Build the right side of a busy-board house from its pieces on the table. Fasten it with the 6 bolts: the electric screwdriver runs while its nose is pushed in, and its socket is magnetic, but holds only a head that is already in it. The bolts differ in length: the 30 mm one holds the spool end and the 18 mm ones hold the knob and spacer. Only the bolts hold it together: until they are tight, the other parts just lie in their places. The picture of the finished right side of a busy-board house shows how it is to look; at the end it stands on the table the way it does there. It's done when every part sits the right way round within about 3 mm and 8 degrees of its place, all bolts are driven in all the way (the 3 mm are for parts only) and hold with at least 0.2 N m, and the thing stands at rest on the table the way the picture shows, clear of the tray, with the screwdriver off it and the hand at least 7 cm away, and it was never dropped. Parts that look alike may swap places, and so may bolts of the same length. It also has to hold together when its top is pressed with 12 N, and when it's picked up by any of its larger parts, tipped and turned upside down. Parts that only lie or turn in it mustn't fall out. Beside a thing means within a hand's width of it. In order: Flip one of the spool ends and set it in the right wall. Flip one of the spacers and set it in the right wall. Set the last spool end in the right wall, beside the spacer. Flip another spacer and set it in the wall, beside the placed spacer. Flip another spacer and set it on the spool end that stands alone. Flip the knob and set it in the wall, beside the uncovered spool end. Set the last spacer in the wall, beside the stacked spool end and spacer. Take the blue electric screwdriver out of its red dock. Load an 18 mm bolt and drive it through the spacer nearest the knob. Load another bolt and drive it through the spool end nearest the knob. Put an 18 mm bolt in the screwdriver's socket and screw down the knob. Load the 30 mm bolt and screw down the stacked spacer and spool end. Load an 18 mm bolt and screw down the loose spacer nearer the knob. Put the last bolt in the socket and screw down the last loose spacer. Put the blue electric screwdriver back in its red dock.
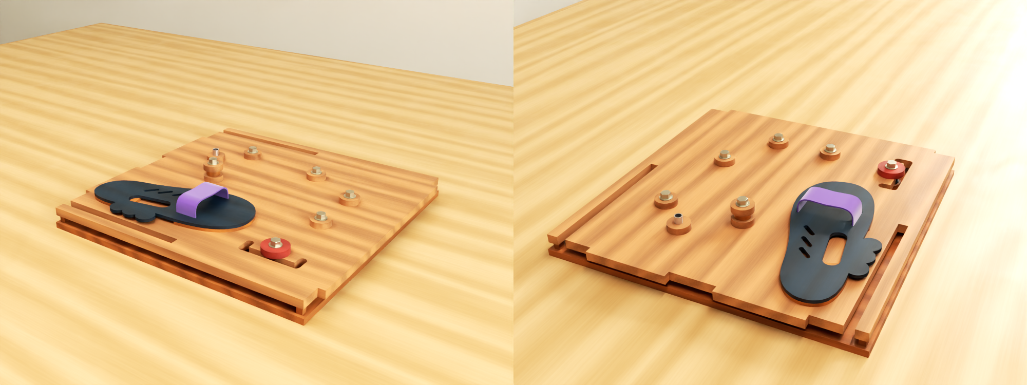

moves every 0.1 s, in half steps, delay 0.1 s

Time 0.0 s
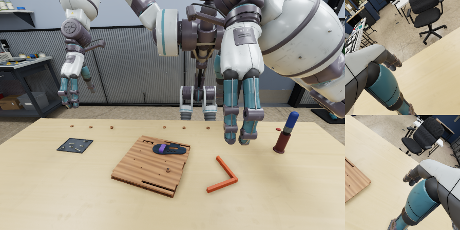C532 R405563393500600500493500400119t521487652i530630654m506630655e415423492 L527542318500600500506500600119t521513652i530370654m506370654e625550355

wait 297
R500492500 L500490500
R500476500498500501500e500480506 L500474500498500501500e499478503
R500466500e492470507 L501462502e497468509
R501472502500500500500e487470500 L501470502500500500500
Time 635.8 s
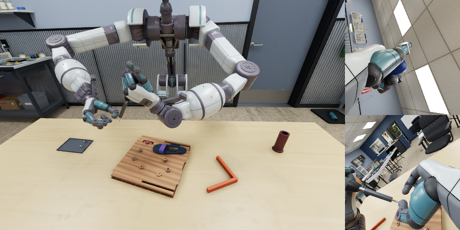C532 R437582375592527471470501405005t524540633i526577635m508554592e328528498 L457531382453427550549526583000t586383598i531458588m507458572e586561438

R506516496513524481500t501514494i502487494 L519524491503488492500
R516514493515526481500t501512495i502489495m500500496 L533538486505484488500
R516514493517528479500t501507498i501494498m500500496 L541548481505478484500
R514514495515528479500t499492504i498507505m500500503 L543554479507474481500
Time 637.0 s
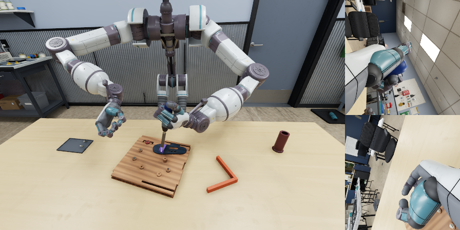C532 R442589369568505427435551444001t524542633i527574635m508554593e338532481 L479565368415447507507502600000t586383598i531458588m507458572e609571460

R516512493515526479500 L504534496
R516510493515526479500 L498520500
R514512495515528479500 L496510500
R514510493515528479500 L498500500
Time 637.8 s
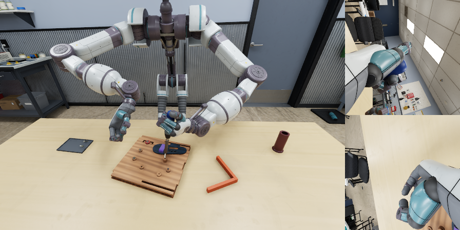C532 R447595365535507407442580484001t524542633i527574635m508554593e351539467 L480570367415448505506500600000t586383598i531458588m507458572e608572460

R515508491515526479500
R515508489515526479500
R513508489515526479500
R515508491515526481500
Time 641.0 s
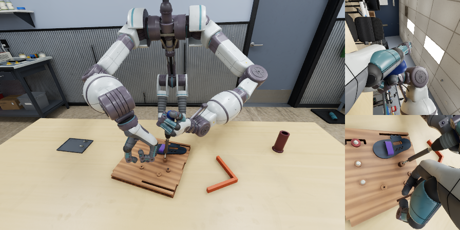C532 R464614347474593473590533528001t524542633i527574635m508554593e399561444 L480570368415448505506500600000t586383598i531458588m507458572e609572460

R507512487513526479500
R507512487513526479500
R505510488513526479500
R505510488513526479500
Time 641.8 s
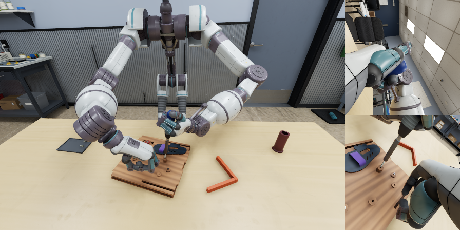C532 R468620343498600500600502495001t524542633i527574635m508554593e405566445 L480570367415448505506500600000t586383598i531458588m507458572e609572460

R500532500500504498500
R500520502
hold
hold
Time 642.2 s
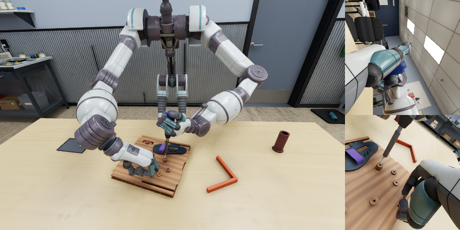C532 R468625343499600500600501493001t524542633i527574635m508554593e406568445 L480570367415448505506500600000t586383598i531458588m507458572e609572460

hold
hold
hold
hold
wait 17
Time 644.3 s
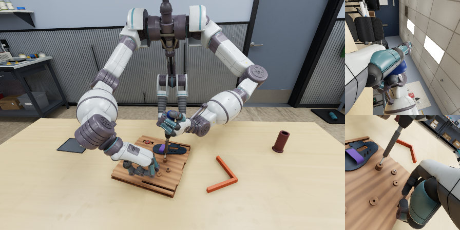C532 R468625343499600500600501493001t524542633i527574635m508554593e406568445 L480570367415448505506500600000t586383598i531458588m507458572e609572460

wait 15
L500500500
L498502498
L498504498
L498504498
hold
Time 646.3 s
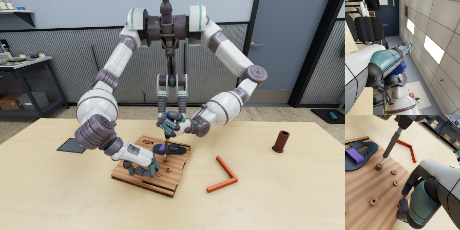C532 R468625343499600500600501493001t524542633i527574635m508554593e406568445 L479571367415448505506500600000t586383598i531458588m507458572e608572460

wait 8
L500500500
hold
L498502502
L498502502
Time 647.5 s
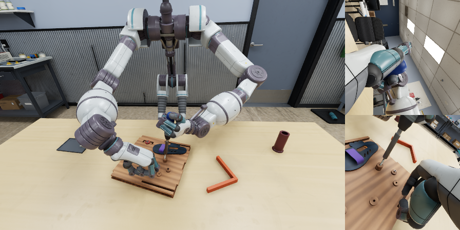C532 R468625343499600500600501493001t524542633i527574635m508554593e406568445 L479572367415448505506500600000t586383598i531458588m507458572e608573460

L500502500
L502500500
L504500500
hold
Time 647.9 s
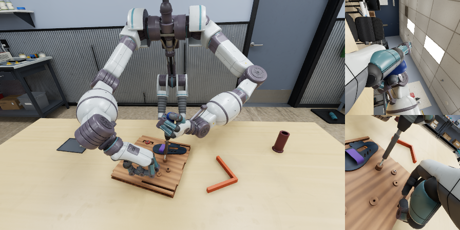C532 R468625343499600500600501493001t524542633i527574635m508554593e406568445 L480572367415448505506500600000t586383598i531458588m507458572e608573460

L502500500
L502500500
hold
hold
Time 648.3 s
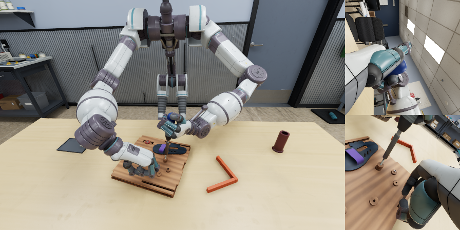C532 R468625343499600500600501493001t524542633i527574635m508554593e406568445 L480572367415448505506500600000t586383598i531458588m507458572e608572460

hold
L498500500
L496500500
L494500502
L494500502
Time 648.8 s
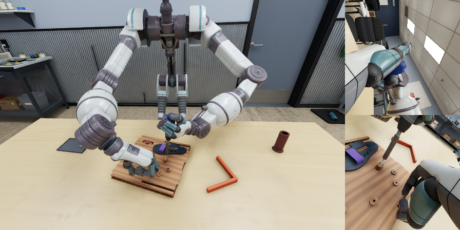C532 R468625343499600500600501493001t524542633i527574635m508554593e406568445 L480572367415448505506500600000t586383598i531458588m507458572e608573460

L496502502
L498502500
L500502500
hold
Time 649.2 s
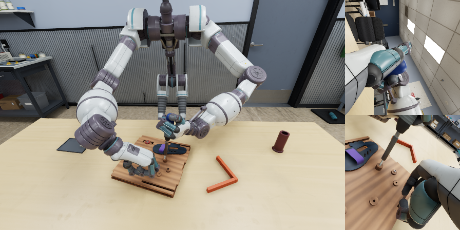C532 R468625343499600500600501493001t524542633i527574635m508554593e406568445 L479573367415448505506500600000t586383598i531458588m507458572e607573460

L502502500
L504502500
hold
hold
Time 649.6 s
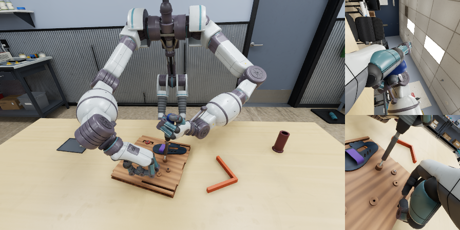C532 R468625343499600500600501493001t524542633i527574635m508554593e406568445 L480573367415448506506500600000t586383598i531458588m507458572e608573460

hold
hold
L498502500
hold
L500504500
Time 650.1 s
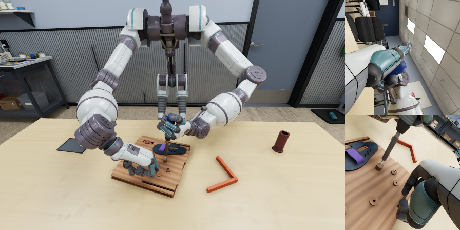C532 R468625343499600500600501493001t524542633i527574635m508554593e406568445 L479573367415448506506500600000t586383598i531458588m507458572e607573460

hold
L502506500
L504506500
hold
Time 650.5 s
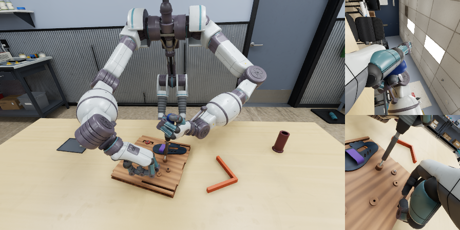C532 R468625343499600500600501493001t524542633i527574635m508554593e406568445 L479574367415448506506501600000t586383598i531458588m507458572e608573460

L498500500
hold
hold
hold
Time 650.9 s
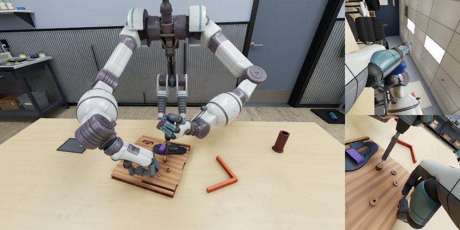C532 R468625343499600500600501493001t524542633i527574635m508554593e406568445 L479573367415448506506501600000t586383598i531458588m507458572e608573460

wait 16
L500504498
hold
hold
L500500500
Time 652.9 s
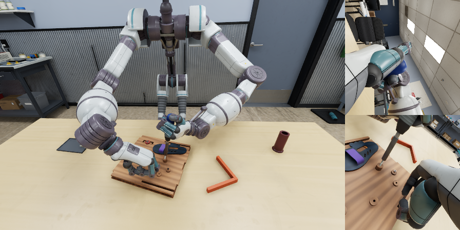C532 R468625343499600500600501493001t524542633i527574635m508554593e406568445 L479574367414448505506500600000t586383598i531458588m507458572e607573460

hold
L500492500
hold
hold
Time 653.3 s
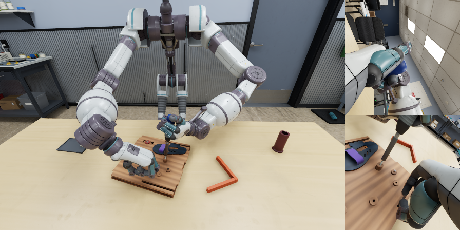C532 R468625343499600500600501493001t524542633i527574635m508554593e406568445 L479573367415448505506500600000t586383598i531458588m507458572e607573460

hold
hold
L498498502
hold
hold
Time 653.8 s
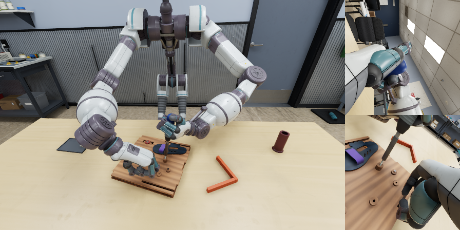C532 R468625343499600500600501493001t524542633i527574635m508554593e406568445 L479573367415448505506500600000t586383598i531458588m507458572e607573460

hold
hold
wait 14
L498496500
L498498500
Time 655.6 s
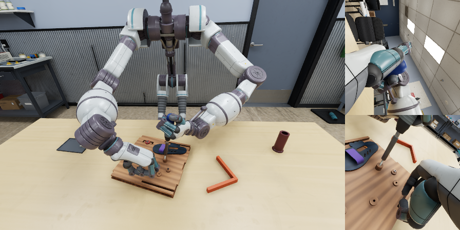C532 R468625343499600500600501493001t524542633i527574635m508554593e406568445 L479573367415448505506500600000t586383598i531458588m507458572e607573460

L498500500
L500502500
L500502500
L502502500
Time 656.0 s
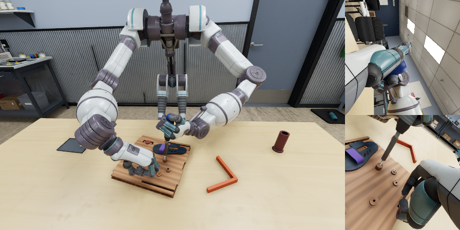C532 R468625343499600500600501493001t524542633i527574635m508554593e406568445 L479573367415448505506500600000t586383598i531458588m507458572e607573460

L502504500
L502504500
L502504500
hold
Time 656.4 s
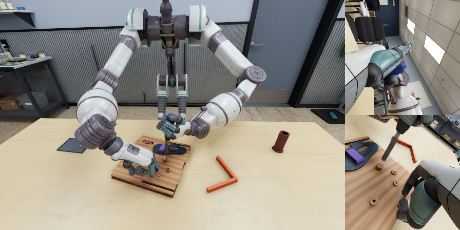C532 R468625343499600500600501493001t524542633i527574635m508554593e406568445 L479573367415448506506500600000t586383598i531458588m507458572e607573460

L500504500
L498498500
L498498500
L500500500
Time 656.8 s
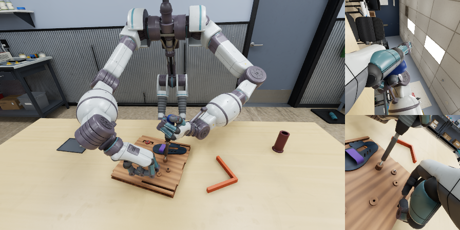C532 R468625343499600500600501493001t524542633i527574635m508554593e406568445 L479574367415448505506500600000t586383598i531458588m507458572e607574460

hold
L502500500
hold
L502500502
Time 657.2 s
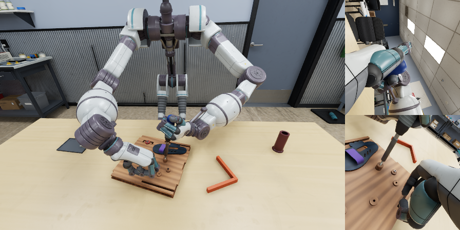C532 R468625343499600500600501493001t524542633i527574635m508554593e406568445 L480574367415448505506500600000t586383598i531458588m507458572e607574460

hold
L500500500
L498500500
L498502500
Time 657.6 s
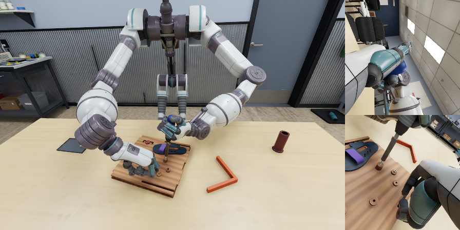C532 R468625343499600500600501493001t524542633i527574635m508554593e406568445 L480575367415448505506500600000t586383598i531458588m507458572e607574460

L500504500
L500504500
L500504500
L500504500
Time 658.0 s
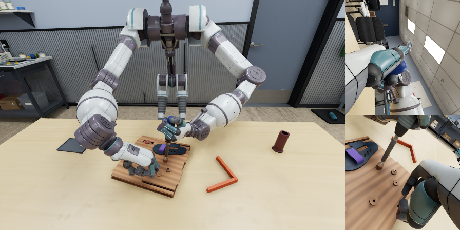C532 R468625343499600500600501493001t524542633i527574635m508554593e406568445 L480576367415448505506500600000t586383598i531458588m507458572e607574460

L500504500
hold
L500500502
hold
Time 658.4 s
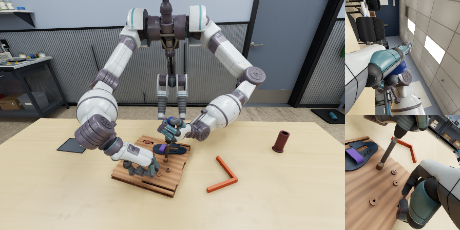C532 R468625343499600500600501493001t524542633i527574635m508554593e406568445 L480577367415448505506500600000t586383598i531458588m507458572e607574460

hold
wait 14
L498500500
L496502500
L496504500
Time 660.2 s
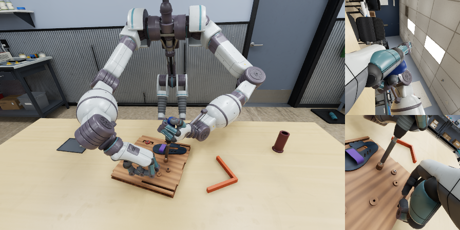C532 R468625343499600500600501493001t524542633i527574635m508554593e406568445 L480577367415448505506500600000t586383598i531458588m507458572e606575460

hold
L498500500
L500502500
hold
